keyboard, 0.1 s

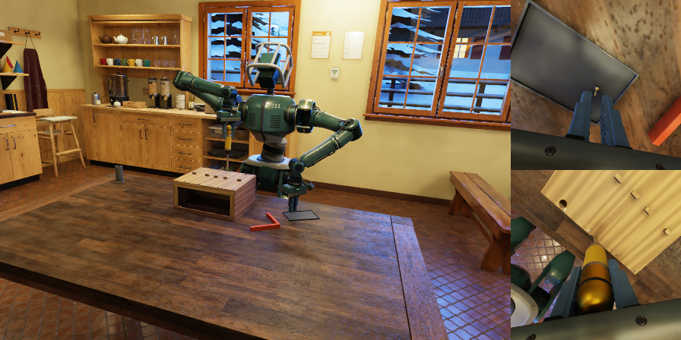R -122 277 1604, 0 100 -1, -82 -1 -58, 31. L 200 573 1409, 0 100 0, -82 0 -57, 12. Base. Camera 1369, 1 27 96, 100 -5 0

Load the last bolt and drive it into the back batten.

R> x31 L> w1
